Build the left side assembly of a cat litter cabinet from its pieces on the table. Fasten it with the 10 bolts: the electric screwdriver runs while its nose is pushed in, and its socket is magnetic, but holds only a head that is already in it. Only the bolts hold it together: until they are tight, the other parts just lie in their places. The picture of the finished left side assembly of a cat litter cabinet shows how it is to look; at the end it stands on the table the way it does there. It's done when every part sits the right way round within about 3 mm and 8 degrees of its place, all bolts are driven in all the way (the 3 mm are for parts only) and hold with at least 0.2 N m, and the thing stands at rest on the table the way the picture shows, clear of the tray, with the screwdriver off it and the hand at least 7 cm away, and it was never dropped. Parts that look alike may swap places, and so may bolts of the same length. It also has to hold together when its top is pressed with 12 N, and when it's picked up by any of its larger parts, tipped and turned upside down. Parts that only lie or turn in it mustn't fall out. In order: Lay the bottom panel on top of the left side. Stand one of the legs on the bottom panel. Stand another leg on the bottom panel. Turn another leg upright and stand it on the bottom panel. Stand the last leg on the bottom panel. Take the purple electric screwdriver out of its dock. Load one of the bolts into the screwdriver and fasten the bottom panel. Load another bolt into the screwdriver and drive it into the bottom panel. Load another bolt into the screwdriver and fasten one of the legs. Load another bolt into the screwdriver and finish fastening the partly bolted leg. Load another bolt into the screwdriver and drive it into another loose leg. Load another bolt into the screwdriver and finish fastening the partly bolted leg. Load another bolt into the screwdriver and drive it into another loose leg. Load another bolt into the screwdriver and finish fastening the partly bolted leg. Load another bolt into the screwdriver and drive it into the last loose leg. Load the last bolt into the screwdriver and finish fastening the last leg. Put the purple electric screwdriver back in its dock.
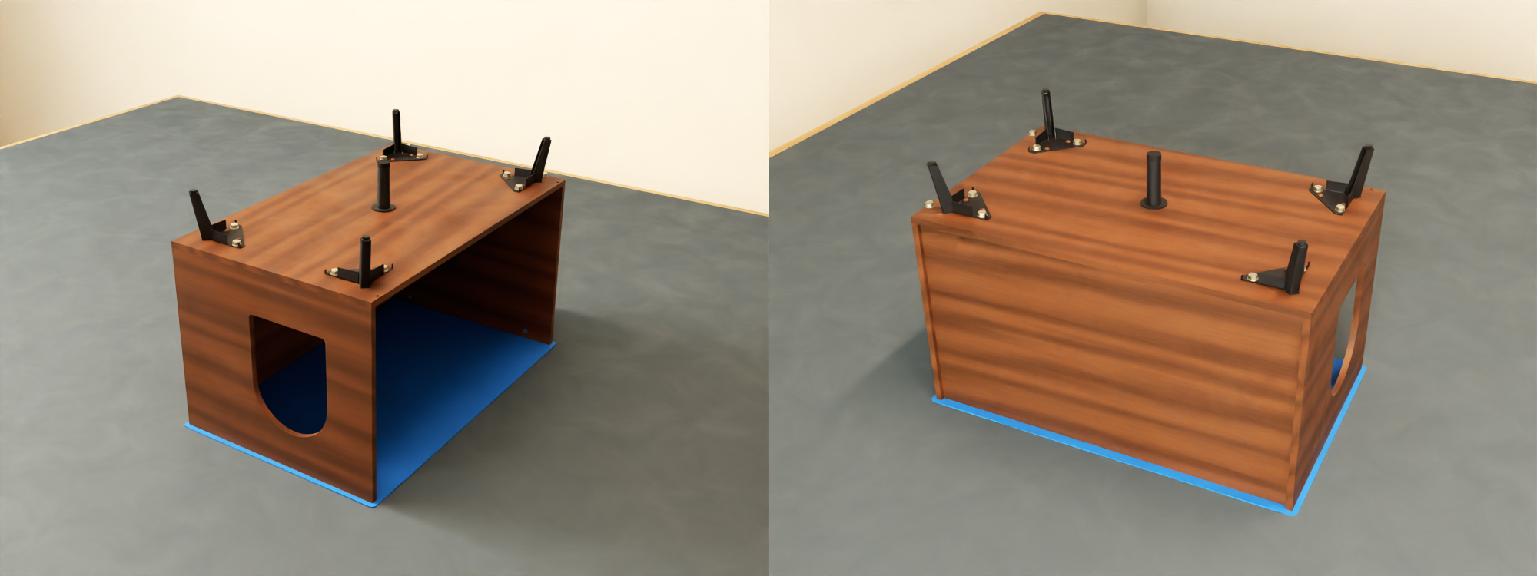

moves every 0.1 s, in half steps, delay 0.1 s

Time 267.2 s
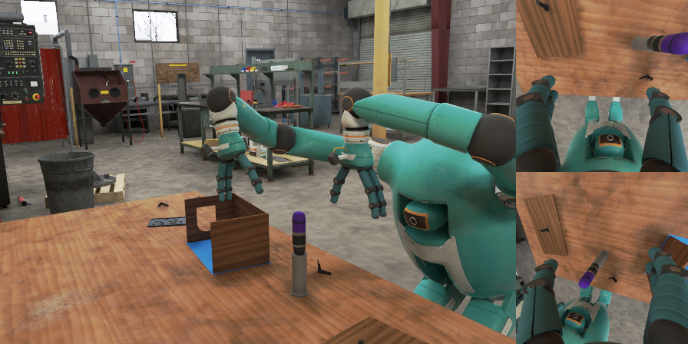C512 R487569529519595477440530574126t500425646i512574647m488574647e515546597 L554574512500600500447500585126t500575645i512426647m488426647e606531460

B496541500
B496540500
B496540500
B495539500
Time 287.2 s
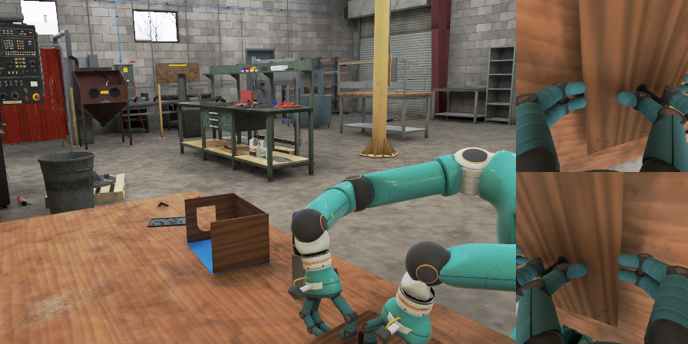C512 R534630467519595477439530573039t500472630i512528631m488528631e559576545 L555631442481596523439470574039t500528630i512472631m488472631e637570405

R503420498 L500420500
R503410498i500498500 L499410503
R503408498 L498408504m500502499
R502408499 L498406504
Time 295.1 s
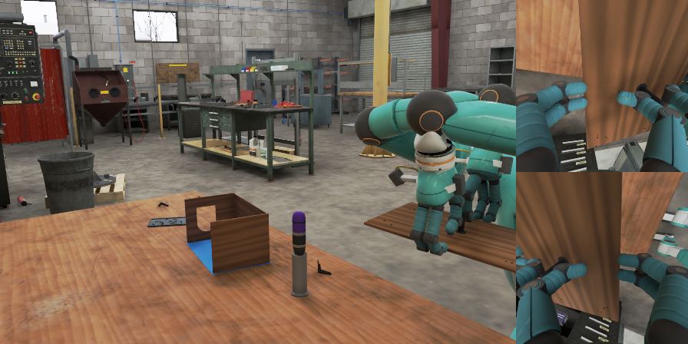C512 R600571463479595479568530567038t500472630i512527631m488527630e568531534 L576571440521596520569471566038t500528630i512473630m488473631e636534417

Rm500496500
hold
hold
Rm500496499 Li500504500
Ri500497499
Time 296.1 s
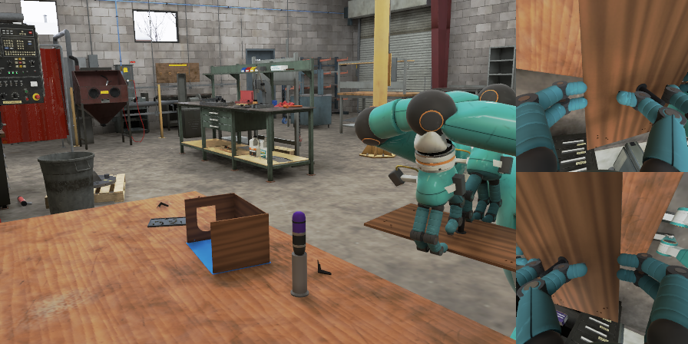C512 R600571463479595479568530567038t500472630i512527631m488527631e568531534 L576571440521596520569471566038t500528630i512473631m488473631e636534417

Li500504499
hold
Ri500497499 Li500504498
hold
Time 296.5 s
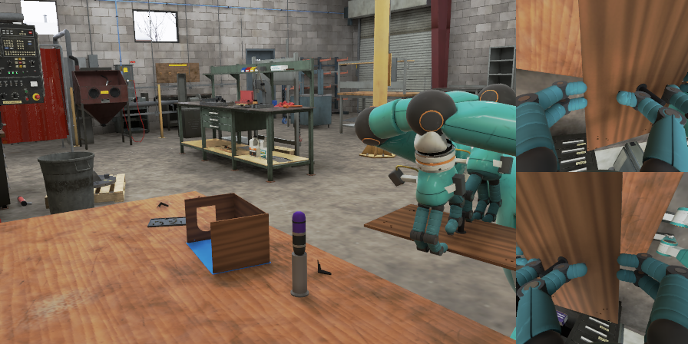C512 R600571463479595479568530567038t500472630i512527631m488527630e568531534 L576571440521596520569471566038t500528630i512473631m488473630e636534417

hold
Rm500497499
hold
Li500503499
Lm500502500
hold
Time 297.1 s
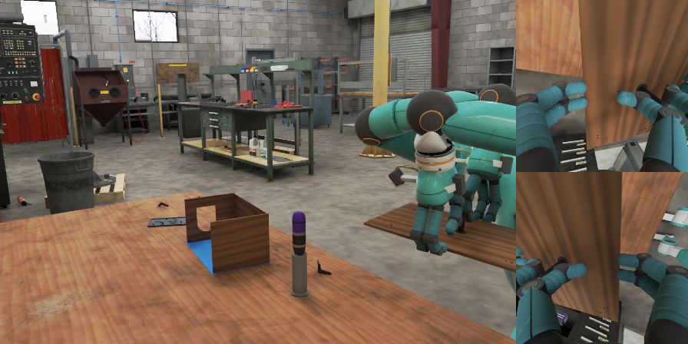C512 R600571463479595479568530567038t500472630i512527630m488527630e568531534 L576571440521596520569471566038t500528630i512473630m488473630e636534417

Rm500497500
hold
hold
hold
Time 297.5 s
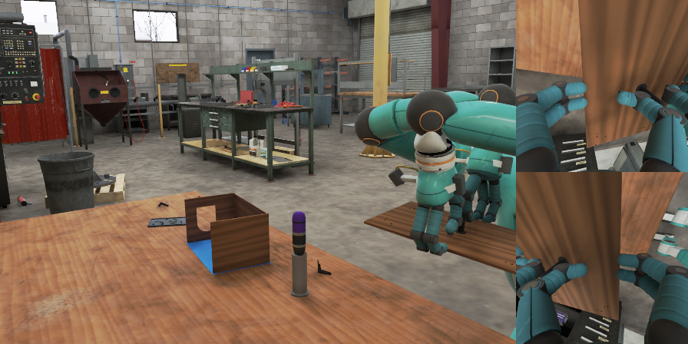C512 R600571463479595479568530567038t500472630i512527630m488527631e568531534 L576571440521596520569471566038t500528630i512473630m488473631e636534417

hold
Lm500503499
hold
Rm500496499
hold
hold
Li500504500
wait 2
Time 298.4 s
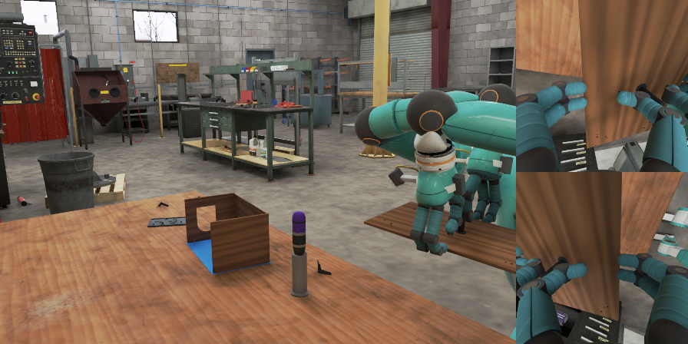C512 R600571463479595479568530567038t500472630i512527630m488527631e568531534 L576571440521596520569471566038t500528630i512473631m488473631e636534417

Ri500497500 Li500504499
hold
hold
Rm500496498
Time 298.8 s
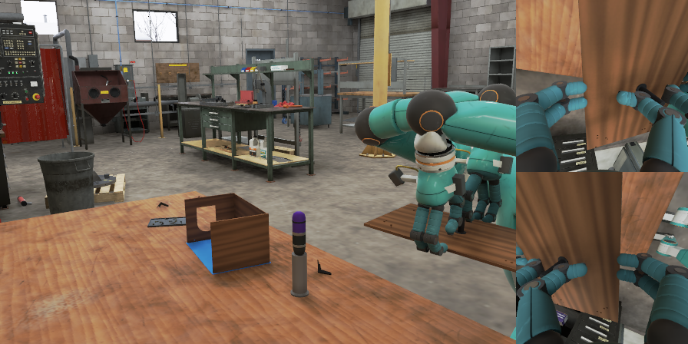C512 R600571463479595479568530567038t500472630i512527631m488527631e568531534 L576571440521596520569471566038t500528630i512473631m488473631e636534417

Ri500497499
hold
Rm500497499 Lm500503499
hold
Li500504498
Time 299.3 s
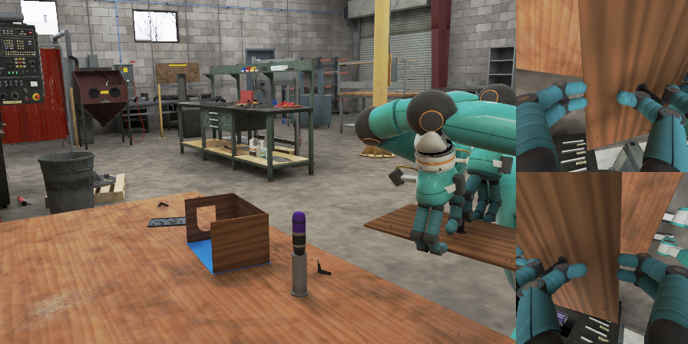C512 R600571463479595479568530567038t500472630i512527631m488527630e568531534 L576571440521596520569471566038t500528630i512473631m488473631e636534417

hold
hold
Ri500497499
hold
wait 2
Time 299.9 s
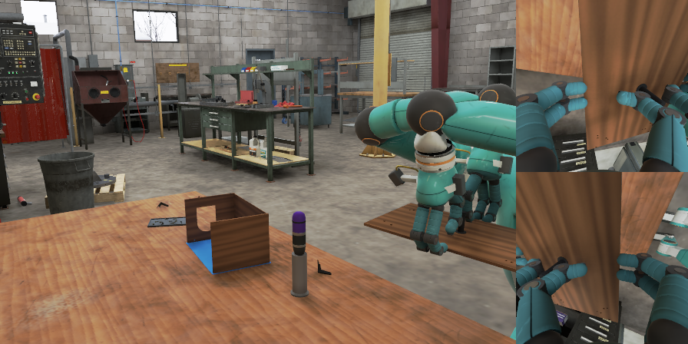C512 R600571463479595479568530567038t500472630i512527631m488527630e568531534 L576571440521596520569471566038t500528630i512473630m488473630e636534417

Ri500498499m500497500
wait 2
Rm500497499
Li500503500
hold
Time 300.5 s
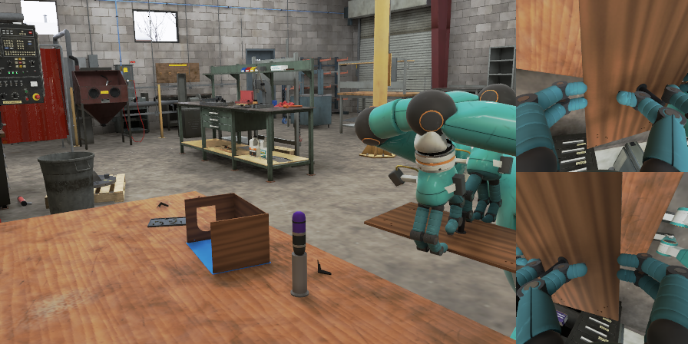C512 R600571463479595479568530567038t500472630i512527631m488527631e568531534 L576571440521596520569471566038t500528630i512473630m488473630e636534417

Ri500497499
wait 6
Li500504499
hold
hold
hold
hold
Lm500502500
hold
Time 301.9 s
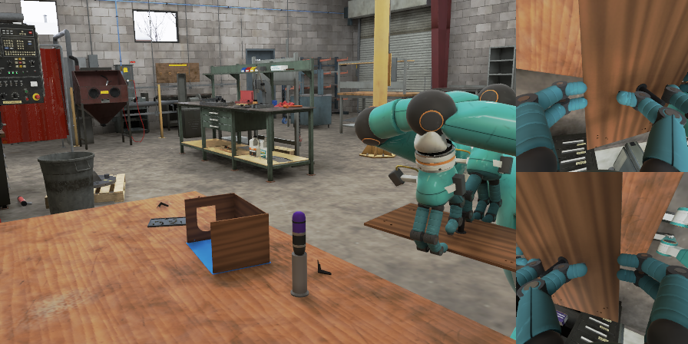C512 R600571463479595479568530567038t500472630i512527631m488527631e568531534 L576571440521596520569471566038t500528630i512473631m488473630e636534417

hold
hold
hold
Lm500503499
hold
hold
Rm500496499
hold
hold
Ri500496499
hold
hold
Ri500497499
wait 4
Rm500497499
hold
hold
hold
Li500504498m500503498
hold
hold
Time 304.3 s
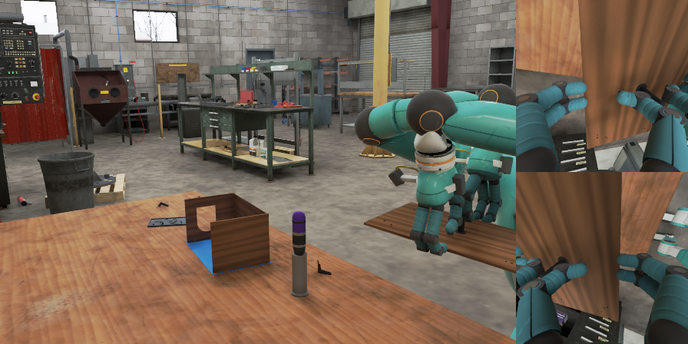C512 R600571463479595479568530567038t500472630i512527630m488527631e568531534 L576571440521596520569471566038t500528630i512473631m488473631e636534417

hold
Ri500497500
Li500503500m500502500
hold
Ri500497499
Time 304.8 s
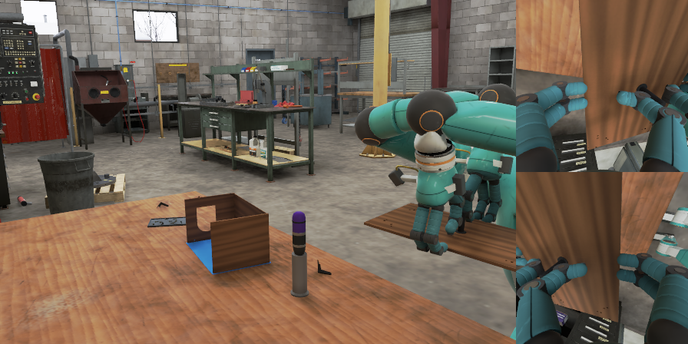C512 R600571463479595479568530567038t500472630i512527631m488527631e568531534 L576571440521596520569471566038t500528630i512473630m488473630e636534417

hold
B501498499
B501494498
B502490497
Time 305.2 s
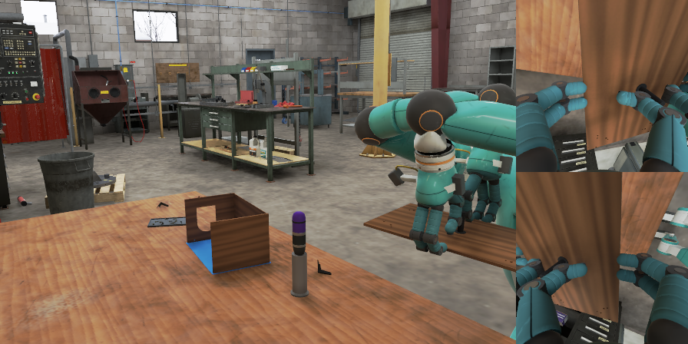C512 R599571464478595479569530566038t500472630i512527631m488527631e568531534 L576571440521596520569471566038t500528630i512473631m488473630e635534417

B504486495
B505482494
B506478493
B506474492
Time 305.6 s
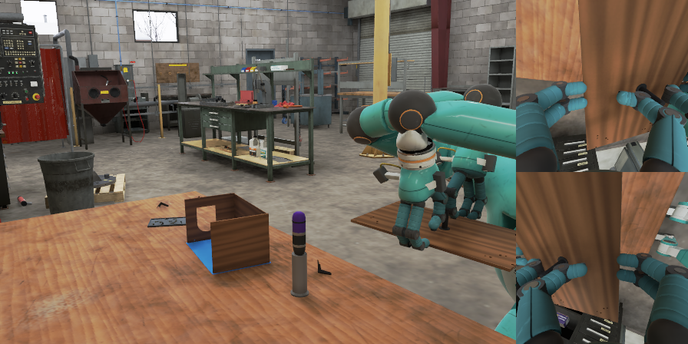C512 R593571470478595480570530565038t500472630i512527631m488527631e564531539 L570571447521596520570471565038t500528630i512473631m488473630e630534422

B507472491
B507469490
Ri500498498 B508467489
Lm500503500 B509464488
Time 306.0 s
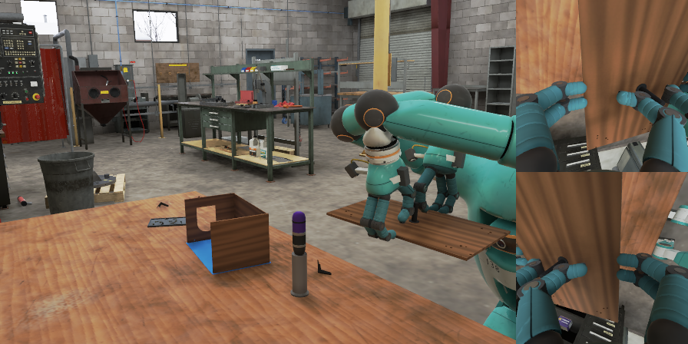C512 R583571482478595480571530563038t500472630i512527631m488527631e556531551 L559571459522596519572471563038t500528630i512473631m488473630e619534432

B509463487
B509462487
B509462487
Ri500498500 B510461487
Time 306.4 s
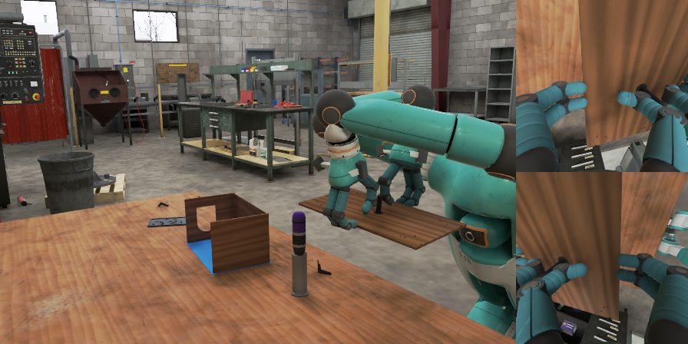C512 R570571497477595481574530561038t500472630i512527630m488527631e546531568 L545571476523596518574471560038t500528630i512473631m488473631e604534446

B510462487
B509462488
Ri500497500 B509464488
Lm500503499 B509465489
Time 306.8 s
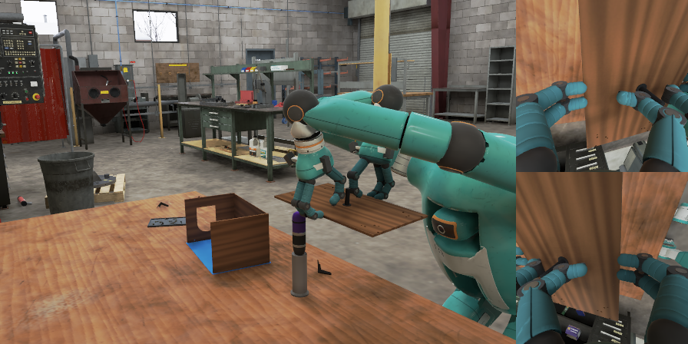C512 R557571514476595482576530558038t500472630i512527630m488527631e536531585 L531571494523596517576471558038t500528630i512473631m488473631e589534462

B508467489
R496500498 B507470490
Li500504499 B507473491
B506476492
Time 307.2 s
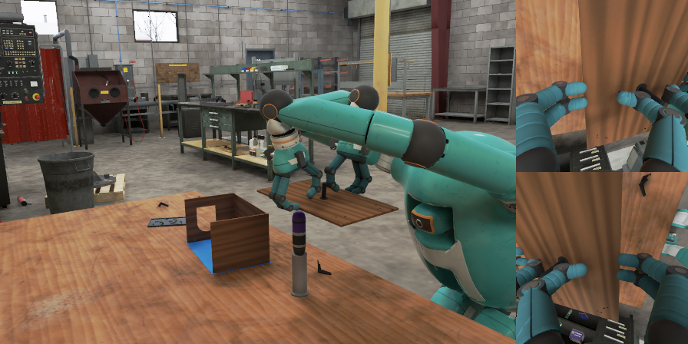C512 R547571528476595483578530555038t500472630i512527631m488527631e527531601 L520571509524596517578471555038t500528630i512473631m488473631e577534475

B505479493
Lm500502498 B504483494
B503487496
B502491497
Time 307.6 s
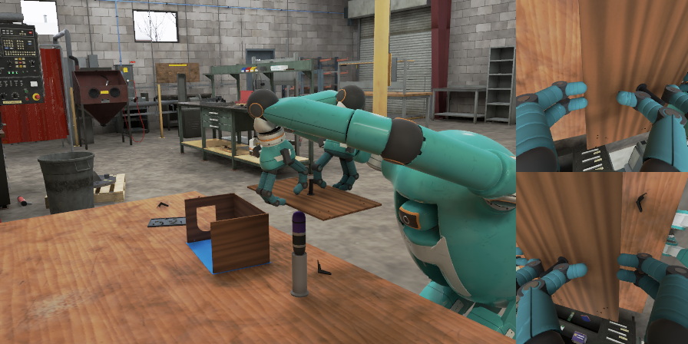C512 R541571537475595483579530554038t500472630i512527631m488527631e523531611 L514571518524596516579471553038t500528630i512473631m488473630e569534484

B501495498
hold
Lm500502500
B501499500
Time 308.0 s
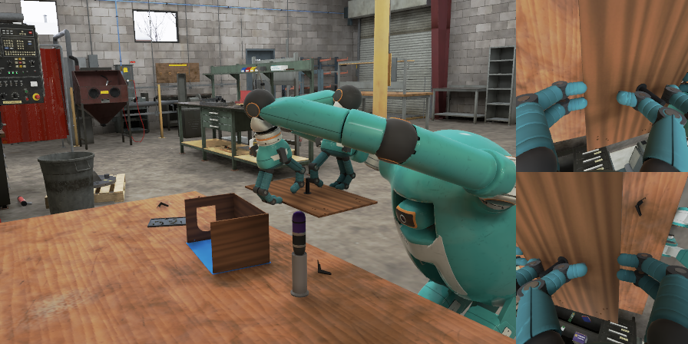C512 R540571539475595483579530553038t500472630i512527631m488527631e521531614 L513571520524596516580471553038t500528630i512473631m488473630e567534487

Ri500496499 B502497499
B502496499
B502495498
B502494498
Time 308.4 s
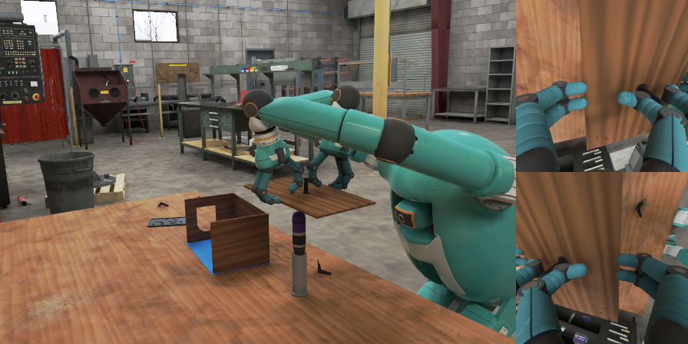C512 R539571540475595483579530553038t500472630i512527631m488527631e521531615 L512571521524596516580471553038t500528630i512473631m488473630e566534488

B503494498
B503493498
B503493498
B503492497
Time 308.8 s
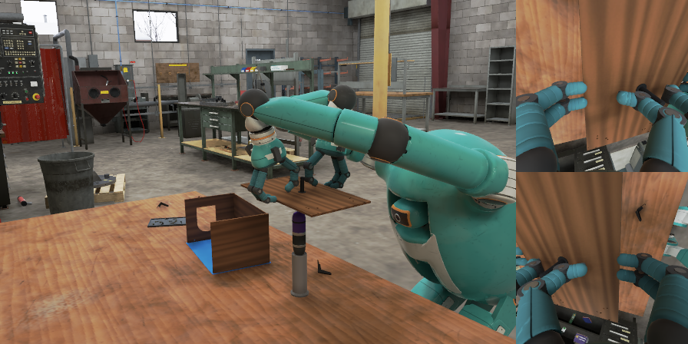C512 R537571543475595484580530553038t500472630i512527631m488527630e519531617 L509571524524596516580471552038t500528630i512473631m488473630e564534490

B504492497
Lm500503500 B504491497
B504490497
B504490497
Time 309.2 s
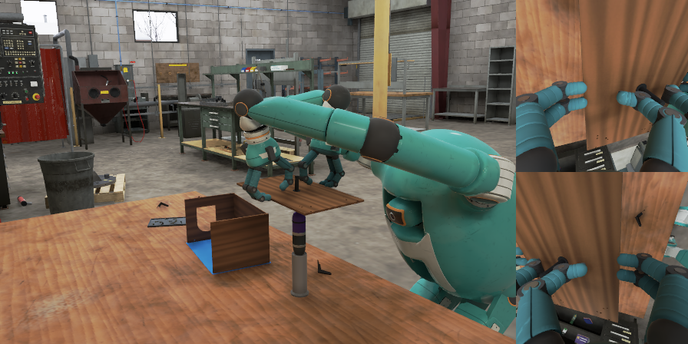C512 R534571546475595484580530552038t500472630i512527631m488527631e516531621 L506571528524596516580471552038t500528630i512473631m488473631e560534494

B504490497
B505490496
B505490496
B504490497
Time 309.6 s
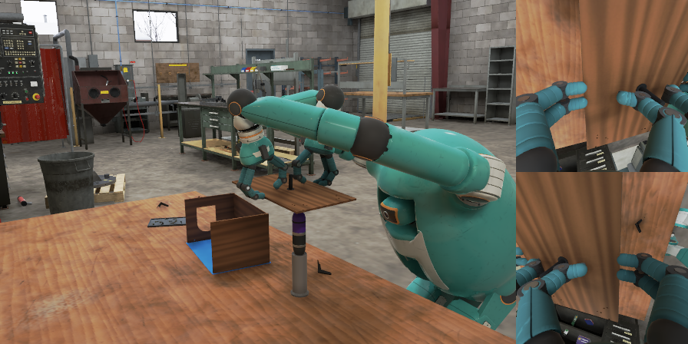C512 R530571551475595484581530551038t500472630i512527631m488527631e514531626 L502571533525596515581471551038t500528630i512473631m488473631e556534498

B504491497
Ri500497498 B504491497
B504491497
B504491497
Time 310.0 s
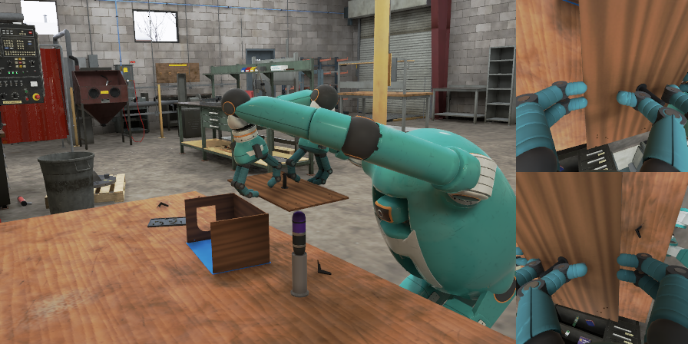C512 R527571555475595484581530550038t500472630i512527630m488527630e511531630 L499571537525596515582471550038t500528630i512473631m488473631e552534502

Ri500497499 B504492497
B503492497
B503493498
Ri500497500 Lm500502499 B503494498
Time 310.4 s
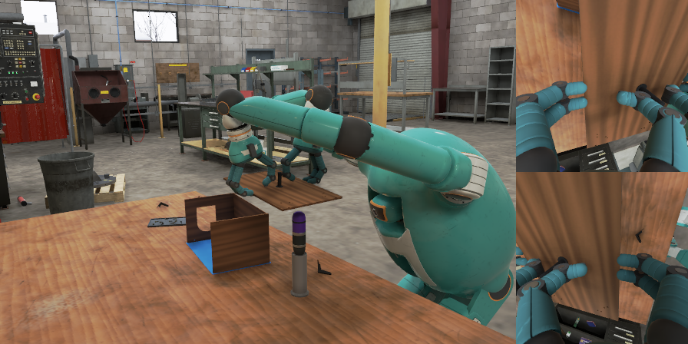C512 R524571559475595484581530550038t500472630i512527630m488527630e508531634 L496571541525596515582471549038t500528630i512473631m488473631e549534505

Rm500496500 B502494498
B502495498
B502496499
B501497499
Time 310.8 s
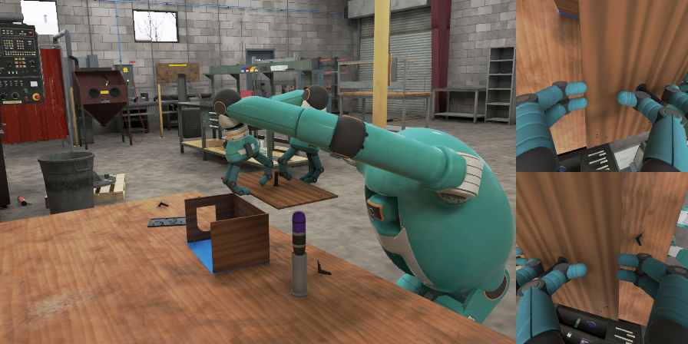C512 R522571561474595485582530549038t500472630i512527631m488527631e507531637 L494571544525596515582471549038t500528630i512473631m488473631e546534508

Rm500496499 Lm500503499
B501499500
hold
Rm500497498
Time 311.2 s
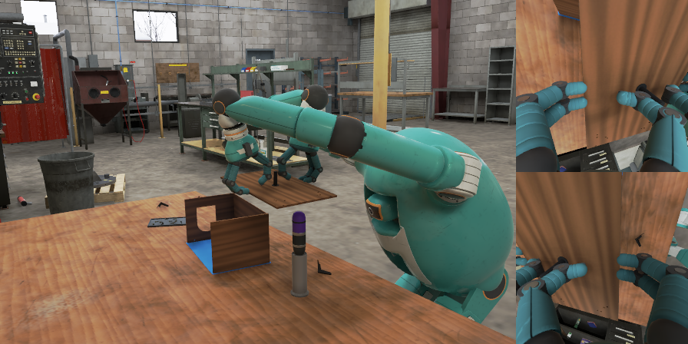C512 R521571562474595485582530549038t500472630i512527631m488527631e506531637 L493571544525596515582471549038t500528630i512473631m488473631e546534509

Lm500503498 B500498499
B501497499
B502496499
Lm500502499 B502496498
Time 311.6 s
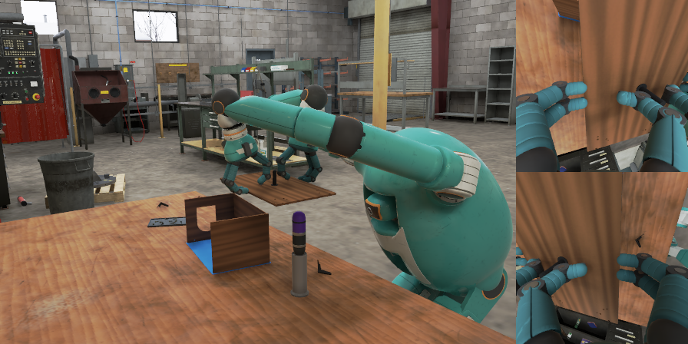C512 R521571563474595485582530549038t500472630i512527631m488527630e506531638 L493571545525596515582471549038t500528630i512473631m488473630e545534509

B502495498
B502494498
Lm500502500 B503493498
Rm500497500 B503493497
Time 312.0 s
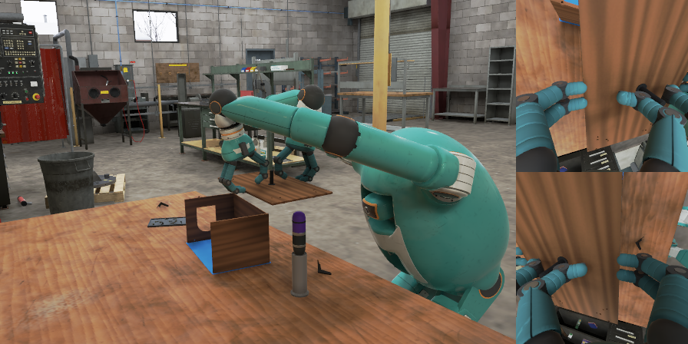C512 R519571565474595485582530549038t500472630i512527631m488527630e505531641 L491571548525596515583471548038t500528630i512473631m488473630e543534511

B504492497
B504491497
B504491497
Ri500498499 B504491497
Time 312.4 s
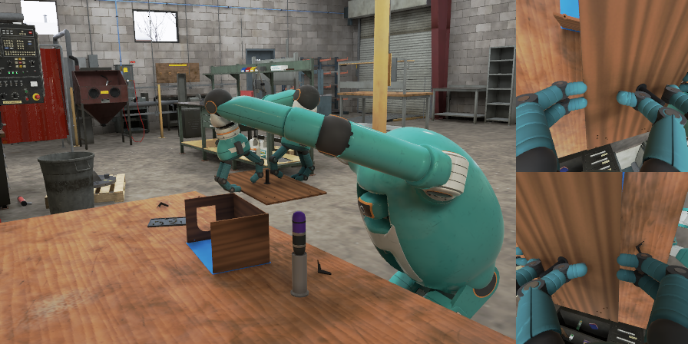C512 R516571569474595485583530548038t500472630i512527631m488527631e502531644 L487571552525596514583471548038t500528630i512473631m488473630e540534515

B504491497
B504490497
B504490497
B504490497
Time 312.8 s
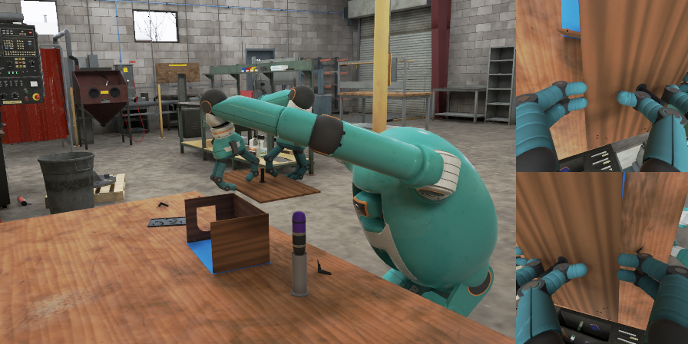C512 R513571573474595485583530547038t500472630i512527631m488527631e500531649 L484571556525596514583471547038t500528630i512473631m488473630e536534519

Ri500497499m500497499 B504490497
B505490496
B505491496
Lm500503500 B504491497
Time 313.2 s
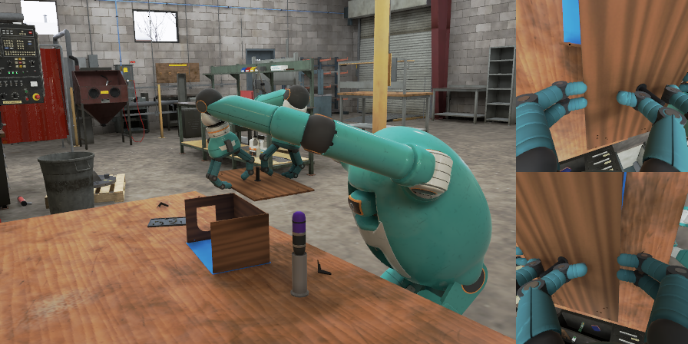C512 R509571578474595486583530546038t500472630i512527630m488527631e497531653 L481571562525596514584471546038t500528630i512473631m488473630e532534523

B503491498
B503492497
B504492497
B504493498
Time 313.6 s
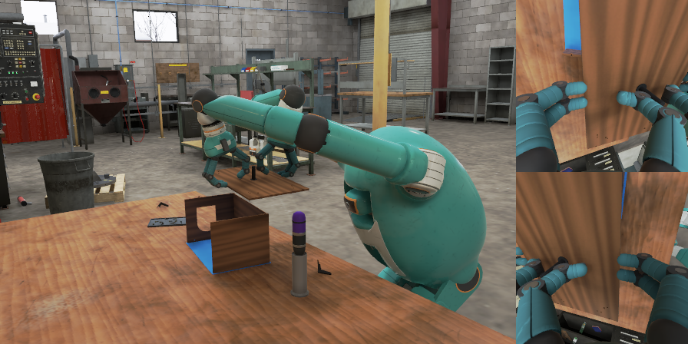C512 R507571582474595486584530546038t500472630i512527630m488527631e495531657 L478571566526596514584471545038t500528630i512473631m488473631e529534527

Ri500497500 B503493498
B502494498
B502495498
B502496499
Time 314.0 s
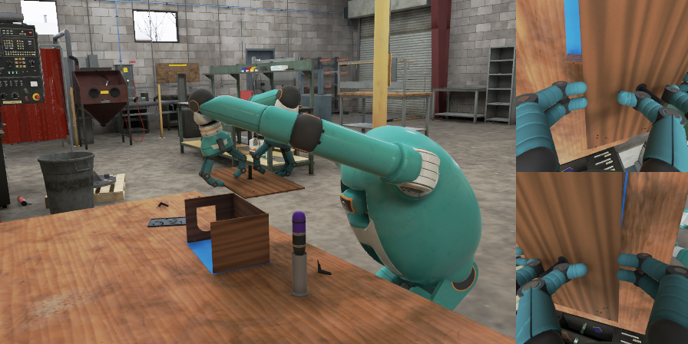C512 R504571585474595486584530545038t500472630i512527631m488527631e493531661 L476571569526596513585471545038t500528630i512473631m488473631e526534530

B501497499
Ri500497499 Lm500502499
B501499499
hold
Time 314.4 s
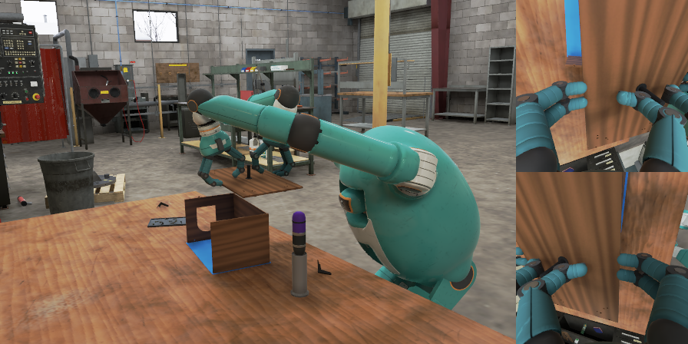C512 R504571586474595486584530545038t500472630i512527631m488527631e493531662 L475571570526596513585471544038t500528630i512473631m488473631e525534531

hold
B500498500
B501497499
B501496499
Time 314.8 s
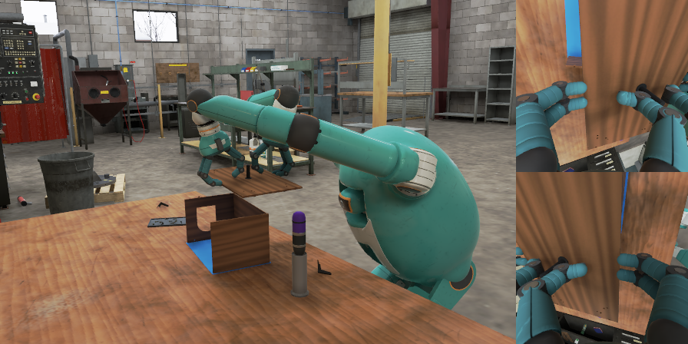C512 R503571586474595486584530545038t500472630i512527631m488527631e492531663 L474571570526596514585471544038t500528630i512473631m488473631e525534532

B502496499
B502495499
Li500503499m500502499 B503494498
Ri500497498m500497498 B503493497
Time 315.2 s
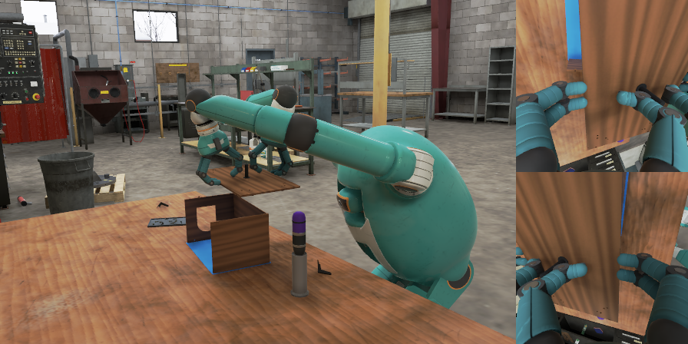C512 R502571588474595486584530544038t500472630i512527631m488527631e491531665 L473571573526596513585471544038t500528630i512473631m488473631e523534534

B503493497
B503492497
Ri500497499m500497499 B504492497
B504491497
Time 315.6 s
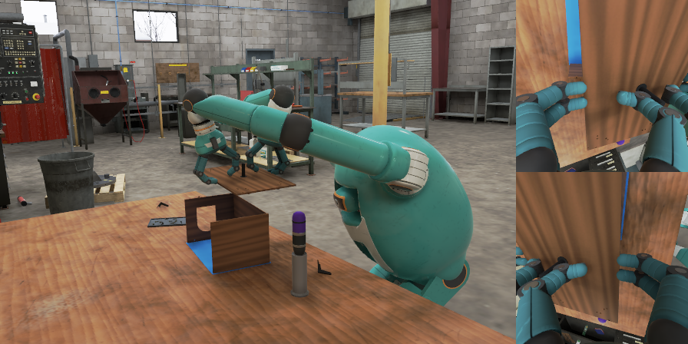C512 R499571592473595486585530544038t500472630i512527630m488527630e490531668 L470571577526596513585471543038t500528630i512473631m488473631e521534537

Ri500497500m500497500 Li500504499 B504491497
B504490497
B504490497
B504490497
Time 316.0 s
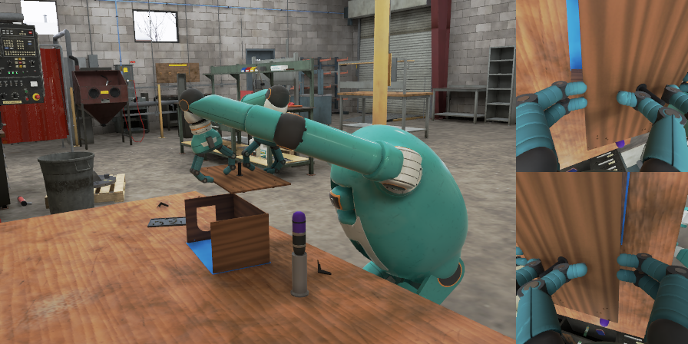C512 R496571597473595487585530543038t500472630i512527630m488527630e488531673 L467571581526596513586471542038t500528630i512473631m488473630e517534541

Lm500503499 B505490497
Rm500497500 B505490497
B504491497
B504491497
